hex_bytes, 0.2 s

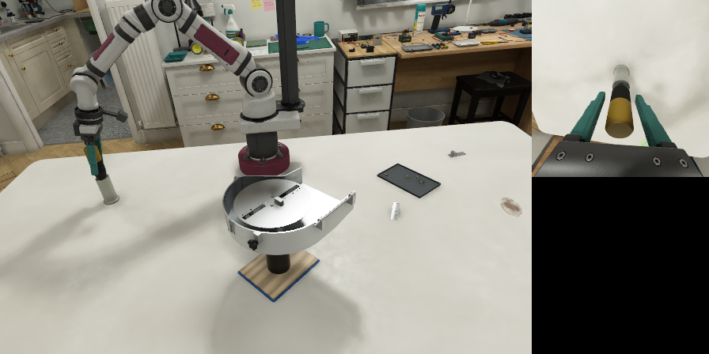R -534 484 850, -21 98 -4, 18 0 -98, 56. Camera 613, -5 56 83, 100 9 0

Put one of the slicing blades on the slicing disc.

80280E6498008008004D2
